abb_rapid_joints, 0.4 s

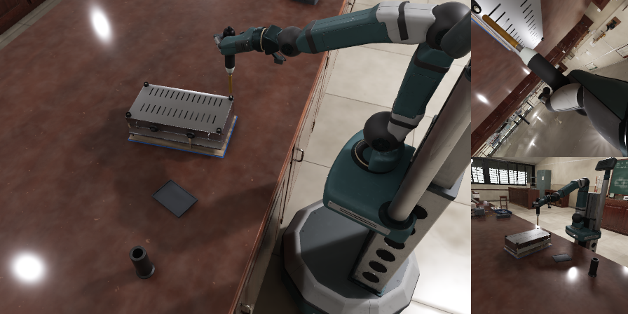R joints -8 -12 129 -16 -91, 585 40 299, 86 -48 -13, 47 87 -13, 0, tips 35 61 104, 20 35 71, 6 34 71. Torso joints 419. Base. Camera 13 847 944, 34 -53 -78, -84 -53 -1
MoveAbsJ [-8.1,-12.3,129.0,-16.1,-91.3], vmax, fine, tool0;
g_MoveTo 0.0;
Set_thumb [35.2,61.3,104.0];
Set_index [19.8,35.2,71.2];
Set_middle [5.7,34.5,70.6];
Set_torso [419.3];
Set_base [0.0,0.0,0.0];

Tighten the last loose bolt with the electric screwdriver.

MoveAbsJ [-8.1,-12.4,128.8,-15.5,-91.1], vmax, fine, tool0;
Set_thumb [34.3,64.4,102.5];
Set_index [21.2,46.4,55.5];
Set_middle [6.1,43.5,55.6];
Set_base [-0.1,0.0,0.0];
